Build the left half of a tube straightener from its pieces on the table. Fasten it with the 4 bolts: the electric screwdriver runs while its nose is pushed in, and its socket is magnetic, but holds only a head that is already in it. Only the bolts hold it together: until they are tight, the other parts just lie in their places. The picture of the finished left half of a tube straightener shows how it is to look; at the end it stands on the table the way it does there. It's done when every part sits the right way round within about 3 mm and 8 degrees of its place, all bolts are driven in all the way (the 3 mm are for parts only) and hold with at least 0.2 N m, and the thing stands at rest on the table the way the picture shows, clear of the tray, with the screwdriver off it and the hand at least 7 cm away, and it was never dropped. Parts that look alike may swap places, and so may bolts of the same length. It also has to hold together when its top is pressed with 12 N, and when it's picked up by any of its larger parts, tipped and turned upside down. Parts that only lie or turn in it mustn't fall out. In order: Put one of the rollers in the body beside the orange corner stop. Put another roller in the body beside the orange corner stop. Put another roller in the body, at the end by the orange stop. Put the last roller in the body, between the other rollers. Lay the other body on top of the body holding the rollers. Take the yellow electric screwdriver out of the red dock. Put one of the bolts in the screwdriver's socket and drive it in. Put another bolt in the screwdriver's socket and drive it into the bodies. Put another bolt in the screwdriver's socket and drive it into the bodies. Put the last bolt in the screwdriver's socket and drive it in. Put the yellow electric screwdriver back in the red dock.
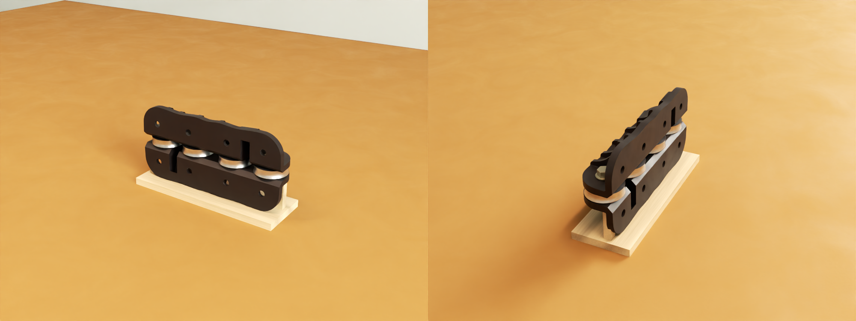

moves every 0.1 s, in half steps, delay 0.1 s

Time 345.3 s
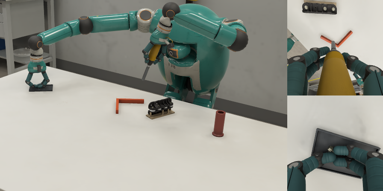C522 R375689724500600500586500550000t500493629i512505630m488503630e427618777 L513628665471594519421488439022t500520645i512482647m488480647e600599656

R519460492492490504500
R538460487485482509500
R559468481477474512500
R577478475470466515500t500503499
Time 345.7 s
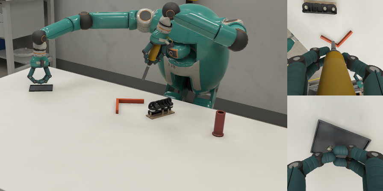C522 R381682721495600492581509558000t500492629i512505630m488503630e426611789 L513628665471594519421488439022t500520645i512482647m488480647e600599656

R591486470466460516500
R600490465465458518500
R600492462464456519500m500499499
R596494464462456518500
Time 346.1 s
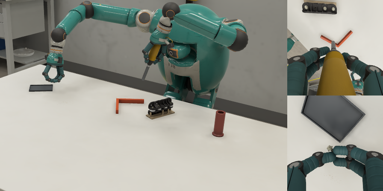C522 R401678714488593466558535574000t500493629i512505631m488503630e429599803 L513627665471594519421488439022t500520645i512482647m488480647e600599656

R594494466463456517500i500497498
R597494465462456518500
R594494466464458519500
R582494469469462516500
